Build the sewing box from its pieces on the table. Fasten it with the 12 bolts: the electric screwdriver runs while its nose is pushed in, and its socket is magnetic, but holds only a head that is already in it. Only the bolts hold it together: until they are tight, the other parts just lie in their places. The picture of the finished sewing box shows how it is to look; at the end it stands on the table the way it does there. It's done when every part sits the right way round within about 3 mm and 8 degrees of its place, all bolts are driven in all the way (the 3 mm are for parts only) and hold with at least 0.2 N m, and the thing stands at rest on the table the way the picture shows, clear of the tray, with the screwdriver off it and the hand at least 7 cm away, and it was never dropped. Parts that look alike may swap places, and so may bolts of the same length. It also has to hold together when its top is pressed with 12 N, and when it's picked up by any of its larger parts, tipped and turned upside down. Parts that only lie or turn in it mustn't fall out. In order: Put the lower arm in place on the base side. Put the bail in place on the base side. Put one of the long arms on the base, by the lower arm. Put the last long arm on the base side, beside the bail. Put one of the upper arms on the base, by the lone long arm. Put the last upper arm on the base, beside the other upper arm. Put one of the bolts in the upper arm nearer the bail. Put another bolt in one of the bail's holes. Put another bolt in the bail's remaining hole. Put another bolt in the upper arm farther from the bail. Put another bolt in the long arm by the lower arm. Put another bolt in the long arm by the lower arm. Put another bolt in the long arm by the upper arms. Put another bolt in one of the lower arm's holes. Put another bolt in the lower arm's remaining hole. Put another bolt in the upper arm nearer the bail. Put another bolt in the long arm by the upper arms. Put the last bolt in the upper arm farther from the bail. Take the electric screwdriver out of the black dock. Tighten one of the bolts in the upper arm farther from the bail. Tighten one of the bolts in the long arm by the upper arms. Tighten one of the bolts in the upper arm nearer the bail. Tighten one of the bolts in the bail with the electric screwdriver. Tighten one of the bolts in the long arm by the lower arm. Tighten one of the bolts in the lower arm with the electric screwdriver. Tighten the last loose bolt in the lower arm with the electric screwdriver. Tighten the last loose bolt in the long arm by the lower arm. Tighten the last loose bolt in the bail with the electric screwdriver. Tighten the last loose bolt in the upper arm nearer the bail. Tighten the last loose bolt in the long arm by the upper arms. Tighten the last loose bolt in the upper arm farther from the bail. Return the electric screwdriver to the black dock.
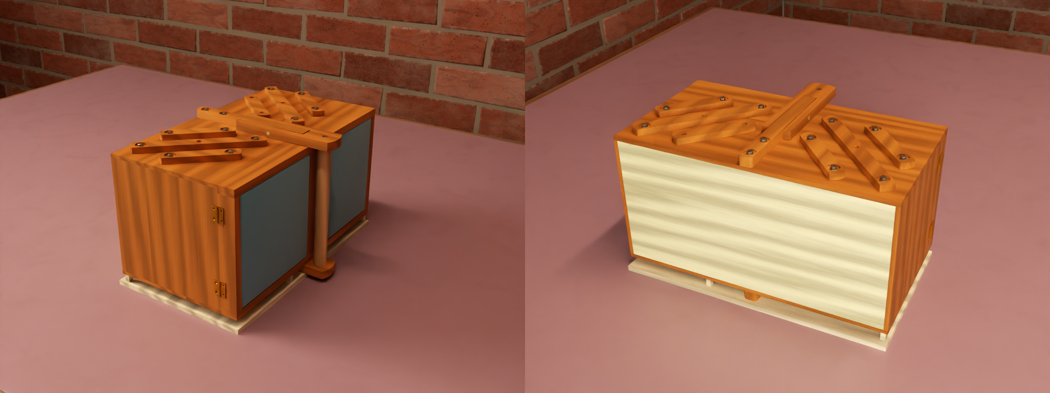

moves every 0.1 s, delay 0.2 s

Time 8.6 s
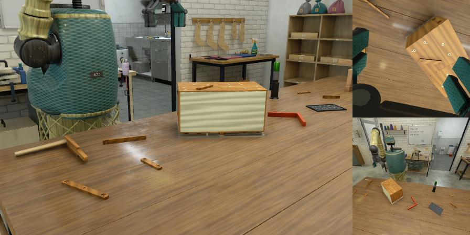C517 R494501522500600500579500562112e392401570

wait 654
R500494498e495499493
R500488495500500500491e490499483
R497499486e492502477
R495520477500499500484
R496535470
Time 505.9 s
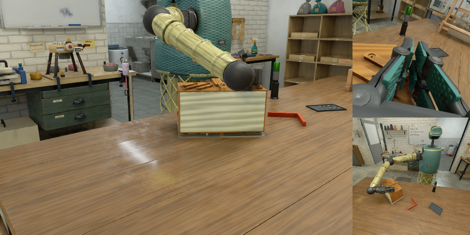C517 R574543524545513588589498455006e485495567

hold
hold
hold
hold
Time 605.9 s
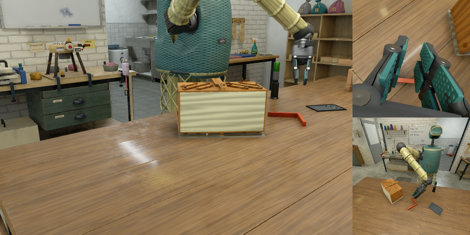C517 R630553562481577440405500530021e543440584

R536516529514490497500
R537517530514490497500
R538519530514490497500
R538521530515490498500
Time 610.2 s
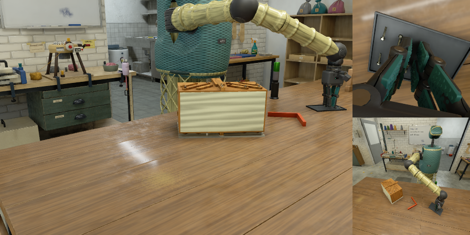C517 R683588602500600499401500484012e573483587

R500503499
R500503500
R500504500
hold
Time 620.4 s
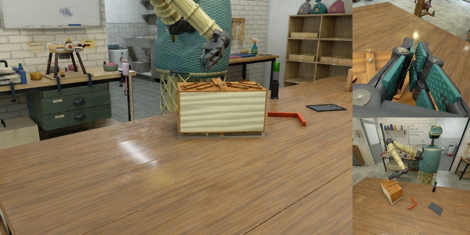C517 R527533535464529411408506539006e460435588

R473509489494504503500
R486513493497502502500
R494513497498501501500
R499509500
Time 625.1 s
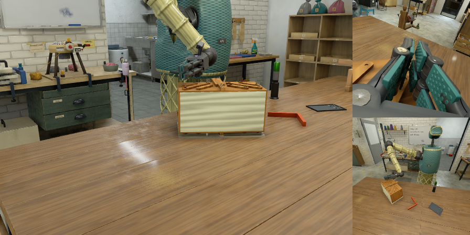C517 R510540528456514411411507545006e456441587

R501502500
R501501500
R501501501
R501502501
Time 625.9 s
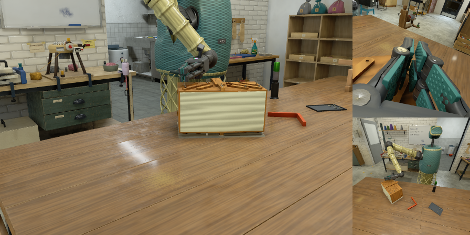C517 R510542528456514411411507545006e457443586

R500499501
hold
hold
hold
hold
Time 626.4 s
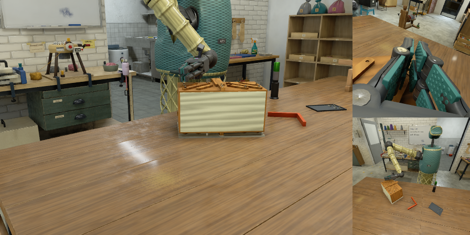C517 R510542528456514411411507545006e457443586

hold
R500500500
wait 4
R500500501
R499501501
R499501500
R499501499
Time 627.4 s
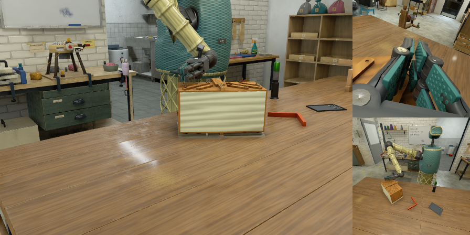C517 R510542528456514411411507545006e457443586

R500501499
R501500500
R502499501
hold
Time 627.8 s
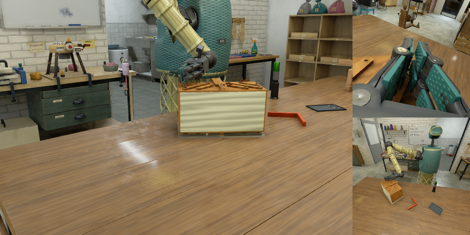C517 R510543528456514411411507545006e457443586

hold
hold
hold
hold
hold
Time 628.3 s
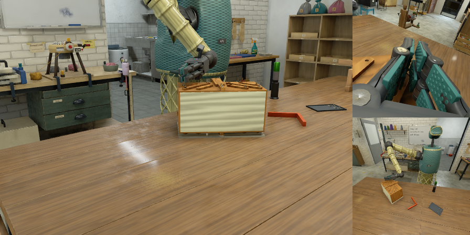C517 R510542528456514411411507545006e457443585

hold
hold
hold
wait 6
R500501501
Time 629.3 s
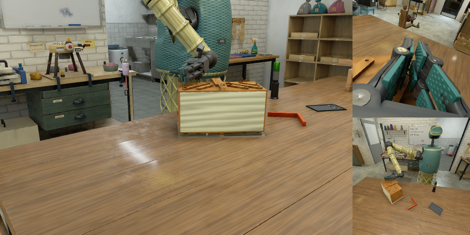C517 R510542528456514411411507545006e457443585

hold
R500501500
R501502501
R501504501
R500503501
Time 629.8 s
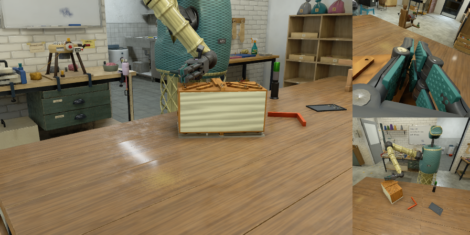C517 R510543528456514411411507545006e457443585

hold
hold
hold
hold
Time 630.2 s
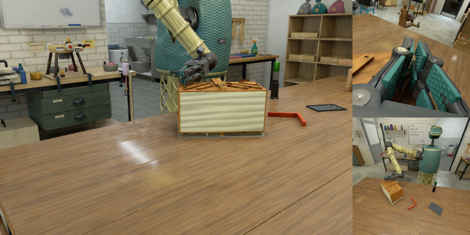C517 R510544528456514411411507545006e457444585

hold
hold
hold
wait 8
R501500501500500500507
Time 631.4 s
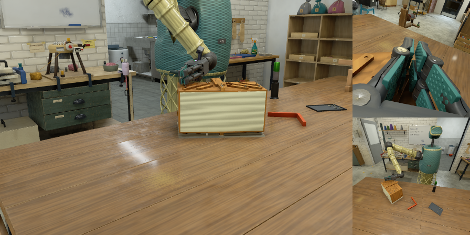C517 R510544528456514411411507545006e457444585

R500500500
hold
R500499500
R502494501
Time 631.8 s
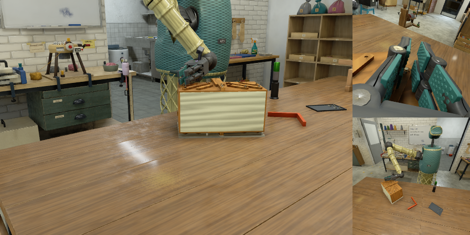C517 R510544528456514411411507545013e457444585

R504484502501500500500
R512479506503499499500
R525485511505497498504
R537493514507496497500e515490499
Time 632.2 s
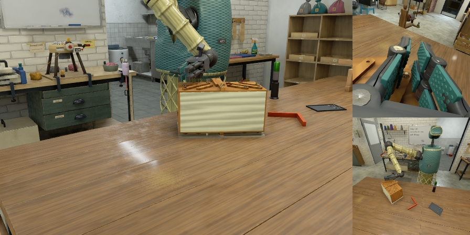C517 R511540528456516411411506545013e456442586

R546496515509495497500
R549497516510495496500
R548498517510495496500
R547500517510494496500e524492496
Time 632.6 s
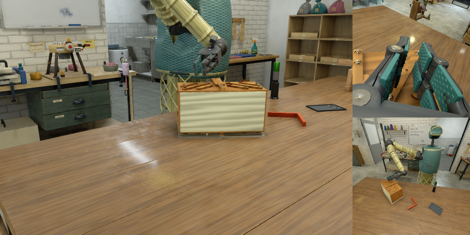C517 R528537534463527411408506540017e461438586

R547500517510494497500
R547500517510494497503
R547502517511494497500
R547504517511494497500
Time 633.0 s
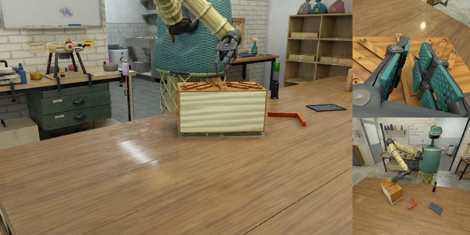C517 R548537542471542414406505533017e472435584

R547505518511494497500
R547506518511495497500
R548507517510495498500
R548508516510494498500
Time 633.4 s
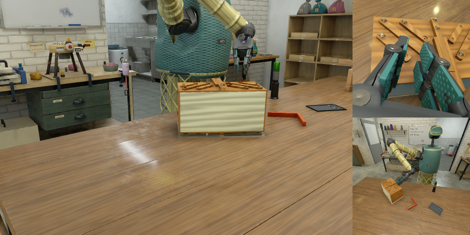C517 R568539549480556419404504526020e483433582

R547508516511494498500
R543507516511495498500
R538507514509496498500
R530507511507496498500
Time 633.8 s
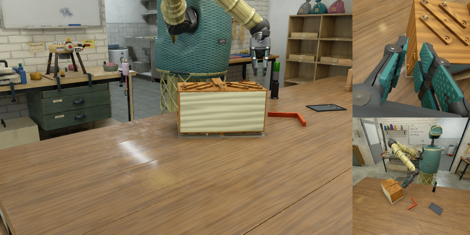C517 R588542556487568428402503520020e497434580

R522506508505497499500
R519505507505498499500
R525506507506497499500
R535508509508496499500
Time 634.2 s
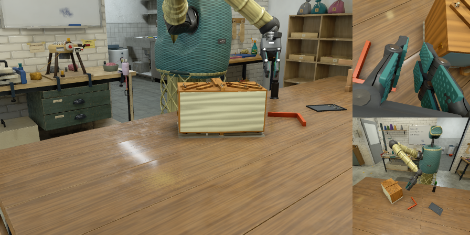C517 R600545561491575434401503516020e505435579

R543511512509496499500
R546514515510495499500
R545516517510495499500
R543516517511495499500
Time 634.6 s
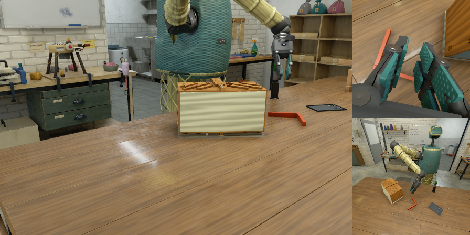C517 R616549565495582443401502511020e515438579

R544517517511495499500
R545517516510495499500
R547517516510495500500
R546517517510495500500
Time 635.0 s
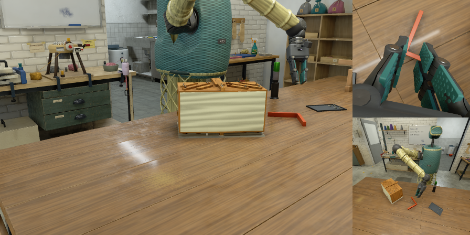C517 R635556573499590457400501504020e529445578

R546518518511495500500
R544520518510495500500
R543520516510495500500
R544521516510495500500
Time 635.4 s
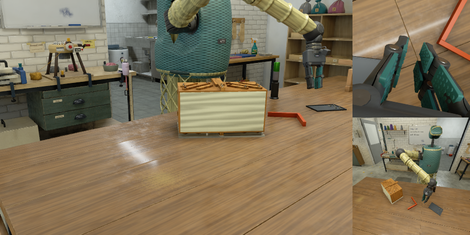C517 R655563580501596471400500497020e545455579

R544522516510495500500
R544522516509496500500
R543523515509496501500
R538523514508496501500
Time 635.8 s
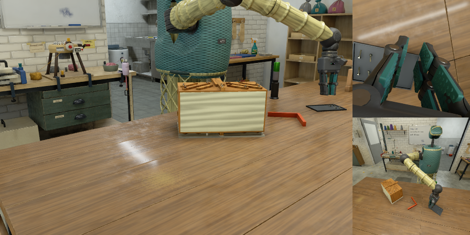C517 R673573587501599486400500490020e560468582

R531523511507497500500
R522520507504498500500
R511519504502499500500
R504515501
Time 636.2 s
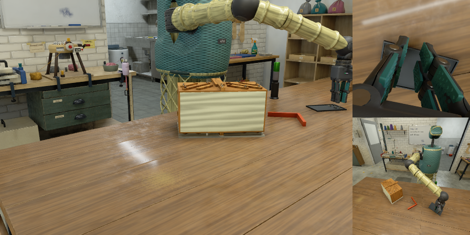C517 R689582592500600498401500486020e575482588

R500510499
R499505499
hold
hold
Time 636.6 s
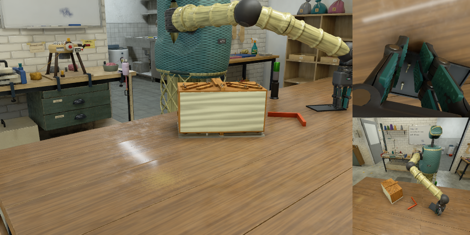C517 R691588593500600499401500485020e578487590

hold
hold
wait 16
R500500500500500500491
R500501500500501500500
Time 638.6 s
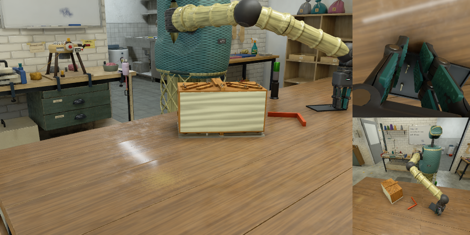C517 R691588593500600499401500485020e578488590

R499503499500503500500
R498505499500503500500
R498505499500502500500
R499504499
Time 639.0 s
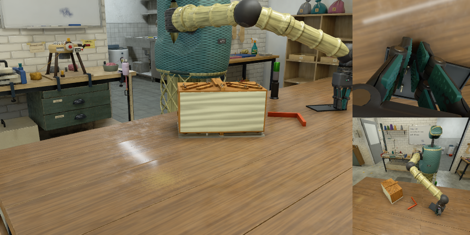C517 R690589592500600499401500488011e578488590

R500503499
R500504499
hold
hold
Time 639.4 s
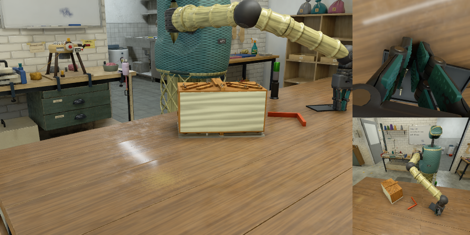C517 R690591592500600499401500489011e578489589

R500500500
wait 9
R500500499500500500494
R500500499500500500494
R500500499500501500491
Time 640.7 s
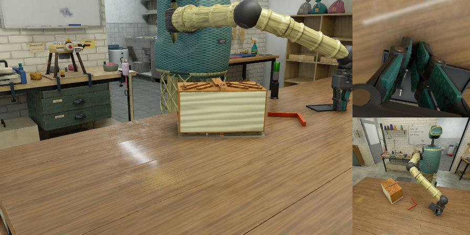C517 R690591592500600499401500489011e578489589

hold
hold
hold
hold
